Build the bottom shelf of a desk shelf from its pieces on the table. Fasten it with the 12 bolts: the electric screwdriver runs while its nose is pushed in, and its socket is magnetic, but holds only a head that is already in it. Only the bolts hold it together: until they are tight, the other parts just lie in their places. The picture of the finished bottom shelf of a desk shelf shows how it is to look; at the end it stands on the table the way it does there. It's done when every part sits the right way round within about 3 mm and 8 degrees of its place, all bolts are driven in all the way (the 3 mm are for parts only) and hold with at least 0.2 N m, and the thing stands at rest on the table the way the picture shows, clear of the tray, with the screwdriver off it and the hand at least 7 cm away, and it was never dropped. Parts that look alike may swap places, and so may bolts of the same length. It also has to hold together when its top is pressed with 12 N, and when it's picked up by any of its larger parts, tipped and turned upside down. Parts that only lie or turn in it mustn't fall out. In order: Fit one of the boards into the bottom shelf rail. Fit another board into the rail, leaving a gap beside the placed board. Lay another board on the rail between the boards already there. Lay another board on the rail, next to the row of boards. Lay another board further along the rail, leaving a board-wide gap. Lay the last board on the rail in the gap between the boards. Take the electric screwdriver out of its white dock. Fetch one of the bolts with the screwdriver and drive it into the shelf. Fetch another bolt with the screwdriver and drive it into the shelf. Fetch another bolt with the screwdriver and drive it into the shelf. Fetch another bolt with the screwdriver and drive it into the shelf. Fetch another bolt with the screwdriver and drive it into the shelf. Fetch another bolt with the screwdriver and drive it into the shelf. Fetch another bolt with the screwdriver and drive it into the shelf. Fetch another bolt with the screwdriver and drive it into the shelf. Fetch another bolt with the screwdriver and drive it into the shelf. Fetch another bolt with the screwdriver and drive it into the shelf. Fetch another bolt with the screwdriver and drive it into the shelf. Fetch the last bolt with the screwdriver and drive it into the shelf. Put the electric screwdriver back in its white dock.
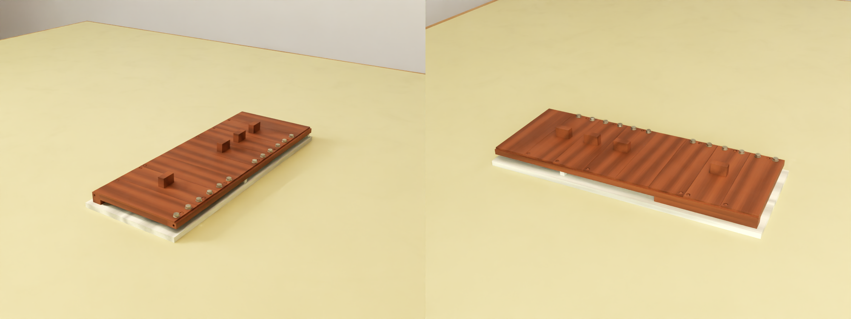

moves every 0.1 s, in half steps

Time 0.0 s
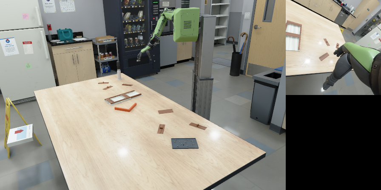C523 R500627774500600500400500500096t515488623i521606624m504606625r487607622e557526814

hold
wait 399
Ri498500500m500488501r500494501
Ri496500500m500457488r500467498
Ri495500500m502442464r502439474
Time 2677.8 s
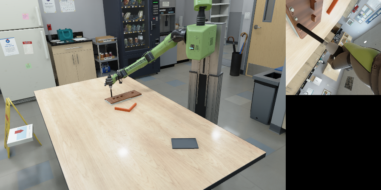C523 R409650685403504477523502403000t535564603i520538567m505537566r490535560e512611732

R501500502500498503500
R503498500r499509494
R502498499501496502500
R507496489506496505500
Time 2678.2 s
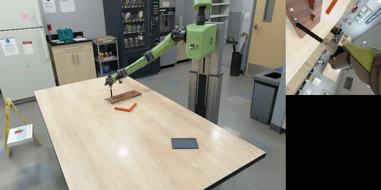C523 R409649685403504476525503403000t535564603i520538567m505537566r490535560e513610732

R511496479515496509500
R518498471523496513500i500506491
R519498470525496513500
R519500470525496513500
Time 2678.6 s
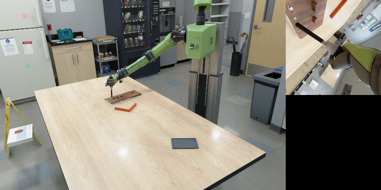C523 R412649680404499474526518405000t535564603i520538567m505537566r490535560e514609735

R518502468524498514500
R519504470525500516500
R519506472525502516500
R518506474524502514500
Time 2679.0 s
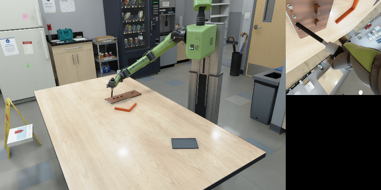C523 R416649674404494473524535409000t535564603i520538567m505537566r490535560e516610737

R516506478520502512500
R510500487513500507500
R504494495
R496486498
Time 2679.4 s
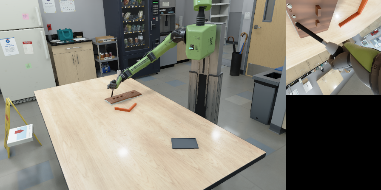C523 R418650670404490473520547414000t535564603i520538567m505537566r490535560e517612737

R493484501500500500500r500509493
R493488501
R497494500500500500500e500498497
hold
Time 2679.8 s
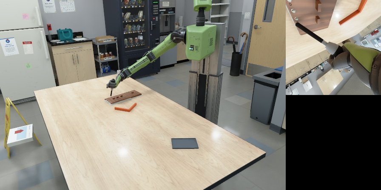C523 R416648670404490473519547414000t535564603i520538567m505537566r491535560e516611737

Ri501506491
hold
hold
hold
hold
hold
Rr499509493
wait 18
Rr499509494
hold
hold
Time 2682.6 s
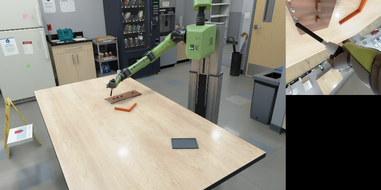C523 R416648670404489473519547414000t535564603i520538567m505537566r490535560e516611737

hold
hold
hold
hold
hold
hold
hold
Rr499509493
hold
hold
hold
hold
Ri500506490
hold
hold
hold
hold
hold
hold
Ri501506491
hold
hold
hold
Rr500509493
hold
hold
hold
hold
hold
hold
hold
hold
hold
Rr499509494
hold
hold
hold
hold
hold
hold
hold
hold
hold
hold
hold
hold
hold
hold
Rr499509493
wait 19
Ri500507491
hold
hold
hold
hold
hold
hold
Ri501506491
hold
hold
hold
hold
hold
hold
hold
hold
hold
hold
hold
hold
Rr500509494
R500498503502502499500
R489498509503508498500
R477496516505516494500
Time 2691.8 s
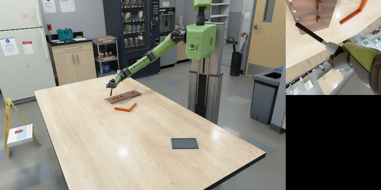C523 R415648671404490475517548414000t535564603i520538567m506537566r491535560e516611737

R463494524505526491500
R456492529507532489500
R456494534507536489500
R463496537506536488500
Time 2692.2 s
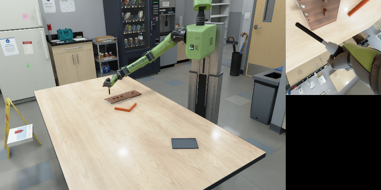C523 R406647677400496496501551414000t535564603i520538567m506537566r491535560e513611734

R469498539502536486500
R472498539502536486500r499509493
R478502540502536486500
R482504539500536487500m499510494
